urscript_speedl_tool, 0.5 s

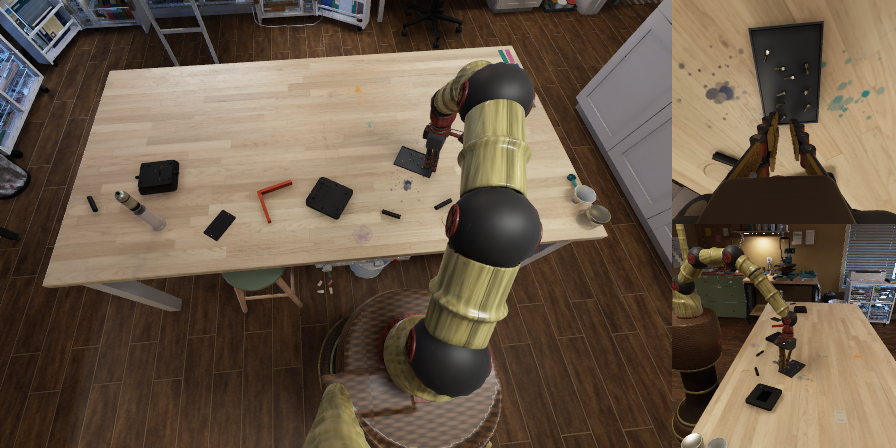R 355 923 667, 13 99 -7, 47 0 88, 18. Base. Camera 964, 0 91 42, 100 0 0

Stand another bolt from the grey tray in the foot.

speedl(in_tool([0.000, 0.001, 0.011, 0.00, 0.00, 0.00]), a=5)
rq_move(220)
set_base([0.000, 0.000, 0.000])
